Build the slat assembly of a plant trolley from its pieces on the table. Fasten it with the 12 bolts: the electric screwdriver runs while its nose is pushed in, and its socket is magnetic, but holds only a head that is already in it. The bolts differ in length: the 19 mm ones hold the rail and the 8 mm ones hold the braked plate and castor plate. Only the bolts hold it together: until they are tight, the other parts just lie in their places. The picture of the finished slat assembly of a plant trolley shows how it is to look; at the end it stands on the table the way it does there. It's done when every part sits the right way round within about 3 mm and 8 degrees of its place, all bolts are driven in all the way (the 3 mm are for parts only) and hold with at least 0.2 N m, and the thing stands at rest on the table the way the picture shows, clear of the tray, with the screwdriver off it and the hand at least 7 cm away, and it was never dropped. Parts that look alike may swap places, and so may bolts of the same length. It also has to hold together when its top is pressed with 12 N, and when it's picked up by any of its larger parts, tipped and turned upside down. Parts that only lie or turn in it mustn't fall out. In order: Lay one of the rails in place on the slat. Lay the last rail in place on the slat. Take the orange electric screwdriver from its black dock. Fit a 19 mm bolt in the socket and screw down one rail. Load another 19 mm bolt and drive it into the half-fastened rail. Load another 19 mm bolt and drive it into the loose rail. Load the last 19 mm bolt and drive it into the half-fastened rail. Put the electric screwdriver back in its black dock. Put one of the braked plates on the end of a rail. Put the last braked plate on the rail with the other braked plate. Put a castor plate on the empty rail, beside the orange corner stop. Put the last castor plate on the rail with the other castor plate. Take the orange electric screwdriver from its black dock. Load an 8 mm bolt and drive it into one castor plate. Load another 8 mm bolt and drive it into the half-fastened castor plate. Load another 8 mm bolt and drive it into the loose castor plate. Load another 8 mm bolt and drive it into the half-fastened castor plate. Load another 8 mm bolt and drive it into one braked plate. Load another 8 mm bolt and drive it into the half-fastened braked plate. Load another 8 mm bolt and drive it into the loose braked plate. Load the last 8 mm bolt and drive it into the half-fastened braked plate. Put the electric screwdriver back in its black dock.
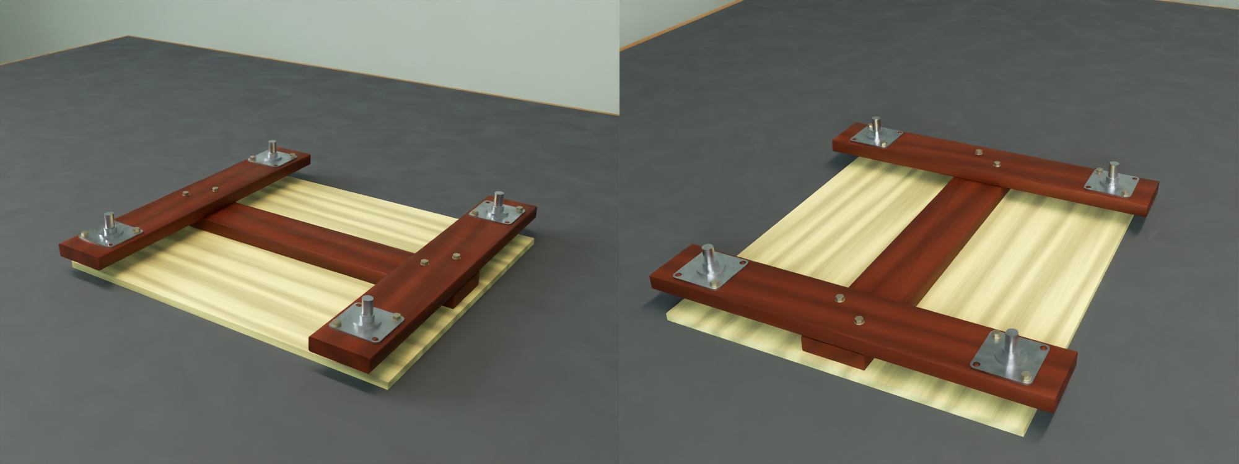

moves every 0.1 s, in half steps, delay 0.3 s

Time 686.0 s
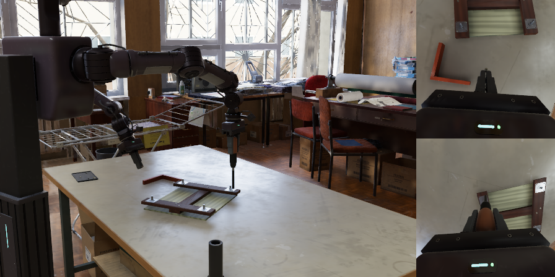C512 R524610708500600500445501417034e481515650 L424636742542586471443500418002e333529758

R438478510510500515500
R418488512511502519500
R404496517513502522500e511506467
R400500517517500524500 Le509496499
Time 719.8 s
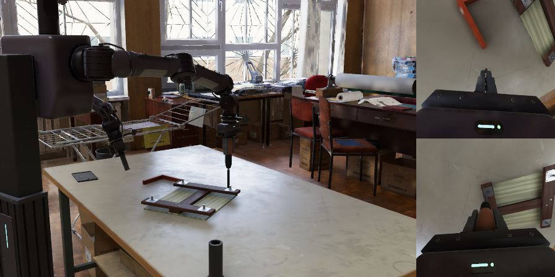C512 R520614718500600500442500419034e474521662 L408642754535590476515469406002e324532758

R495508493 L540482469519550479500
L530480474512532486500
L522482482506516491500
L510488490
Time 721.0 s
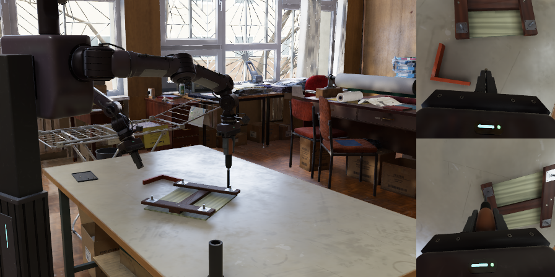C512 R520614718500600500442500419034e474521662 L424636741543585471443500418002e335527758

L500498500500500500500
hold
R495506493
R495502493500498500500
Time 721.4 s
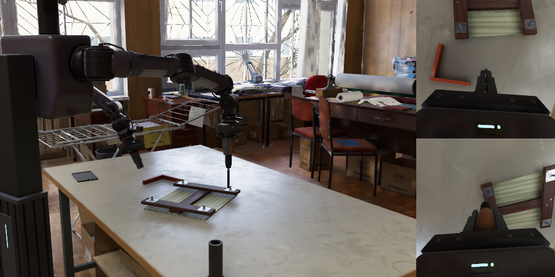C512 R520614718500600500442500419034e474521662 L424636741542586471442500418002e336527757

R495498493500496500500
R495496493500496500500
R494492492500496500500
R494490492
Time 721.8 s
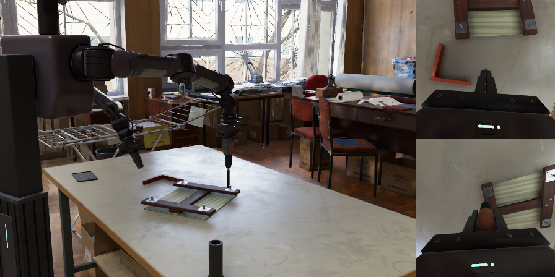C512 R520614718500600500442500418034e474521662 L424636741542586470443500418002e335527758

R495484493
R494480495
R491484494
hold
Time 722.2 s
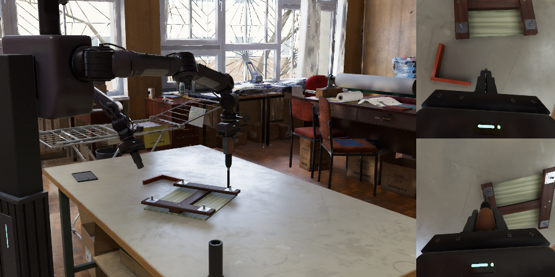C512 R520613717500600501445501417034e476520660 L424636742542586470443500418002e335527758

hold
L499500498
hold
hold
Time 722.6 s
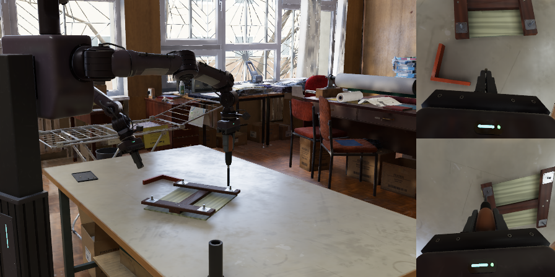C512 R520610717500600500444500417034e476518659 L424635741542586471443500418002e335527758

hold
hold
R495496496
hold
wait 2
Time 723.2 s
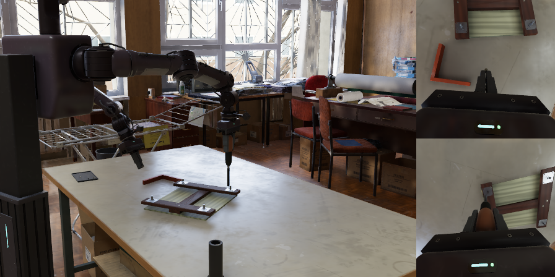C512 R520611717500600500445500417034e476518660 L424636741542586471443500418002e335527758

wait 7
R494492495
R495486496
R490478497
R482468498502500503500
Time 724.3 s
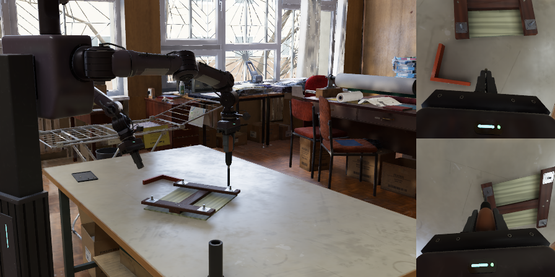C512 R520611717500600500445500417034e476518660 L424636741542586471443500418002e335527758

R467466499506500508500e512476482
R443472499509500513500 Le509498499
R422482501514500520500
R404492507517502524500
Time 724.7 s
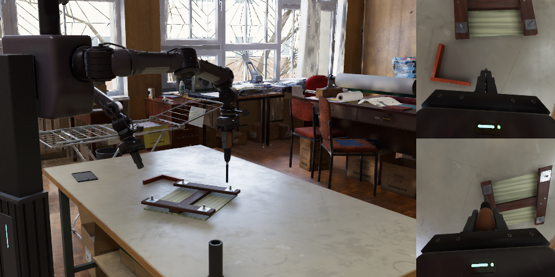C512 R518606718498600502444501417034e477516658 L424636741542586470443500418002e335527758

R393500508518502529500
R393498508518500529500
R393498508520500528500
R391498506520500528500
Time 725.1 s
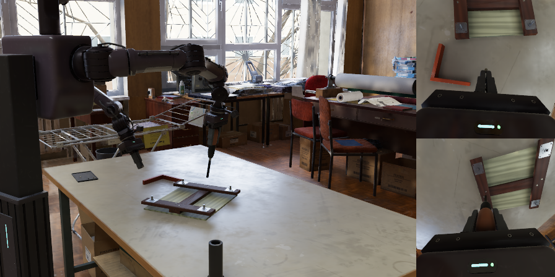C512 R500603719483598513444501417034e483513645 L424636741542586471443500418002e336527758

R390496504519500530500
R391496506519502530500
R397498507518502529500
R406498506517500524500
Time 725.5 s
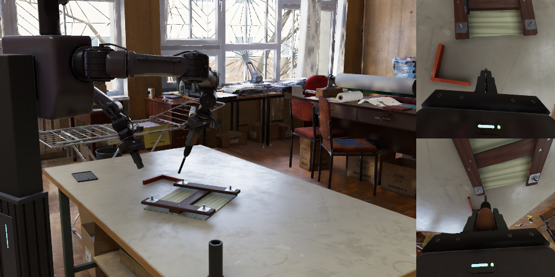C512 R477604721463589527443501418034e486519632 L424636741542586470443500418002e336527758

R422498504515500521500
R445498502510500515500
R468498503506500508500
R486498500503500505500
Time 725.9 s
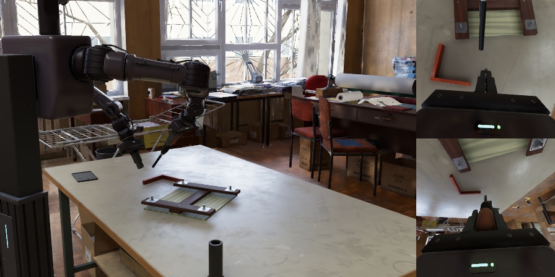C512 R456603722447576538443501418034e487526624 L424636741542586471443500418002e336527758

hold
hold
hold
hold
